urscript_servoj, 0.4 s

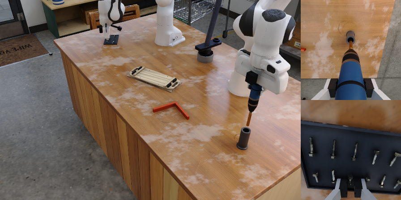R joints -43 23 2 151 -5 5 -10, 377 -629 15, 2 -1 -100, 45 89 0, 9. L joints 17 -31 -57 140 -30 62 -20, 379 659 301, 0 1 -100, 1 100 1, 37. Camera 1173 1180 917, -43 -67 -60, -84 55 -2
servoj([-0.7571, 0.4013, 0.0320, 2.6275, -0.0932, 0.0943, -0.1685]) # right
rq_move(225) # right
servoj([0.3044, -0.5462, -0.9921, 2.4478, -0.5168, 1.0739, -0.3494]) # left
rq_move(137) # left

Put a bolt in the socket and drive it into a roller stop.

rq_move(242) # right
servoj([0.3052, -0.5483, -0.9916, 2.4453, -0.5148, 1.0782, -0.3529]) # left
rq_move(255) # left
